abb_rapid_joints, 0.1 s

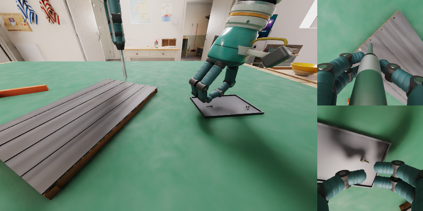R joints 103 69 -82 127 84 -68 -33, 417 -126 25, 4 16 -99, -43 89 13, 10, tips 0 -14 129, 12 13 130, -12 13 131. L joints 110 52 -62 91 -88 101 -96, 547 111 154, 1 1 -100, -94 -35 -1, 19, tips 0 20 145, 12 -16 147, -12 -15 146. Torso joints 374. Base. Camera 183 -1 157, 84 -1 -54, -1 -100 0
T_ROB_R: MoveAbsJ [103.2,69.5,-81.8,126.9,83.6,-68.5,-33.5], vmax, fine, tool0;
T_ROB_R: g_MoveTo 9.7;
T_ROB_R: Set_thumb [0.0,-13.9,129.1];
T_ROB_R: Set_index [11.5,13.1,130.5];
T_ROB_R: Set_middle [-11.5,12.6,130.6];
T_ROB_L: MoveAbsJ [110.5,52.1,-62.3,90.7,-88.2,100.9,-96.2], vmax, fine, tool0;
T_ROB_L: g_MoveTo 18.6;
T_ROB_L: Set_thumb [0.0,20.0,144.7];
T_ROB_L: Set_index [11.5,-16.0,146.6];
T_ROB_L: Set_middle [-11.5,-15.3,145.7];
Set_torso [374.2];
Set_base [0.0,0.0,0.0];

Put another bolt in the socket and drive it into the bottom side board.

T_ROB_R: MoveAbsJ [102.5,69.2,-82.2,126.6,82.5,-67.8,-33.6], vmax, fine, tool0;
T_ROB_R: g_MoveTo 10.0;
T_ROB_R: Set_thumb [0.0,-13.7,129.2];
T_ROB_R: Set_index [11.5,12.5,130.5];
T_ROB_R: Set_middle [-11.5,12.0,130.6];
T_ROB_L: MoveAbsJ [110.5,52.1,-62.3,90.7,-88.1,101.0,-96.1], vmax, fine, tool0;
T_ROB_L: g_MoveTo 3.8;
T_ROB_L: Set_thumb [0.0,-7.0,131.8];
T_ROB_L: Set_index [11.5,6.0,136.6];
T_ROB_L: Set_middle [-11.5,7.6,134.7];
Set_base [0.0,0.1,0.0];
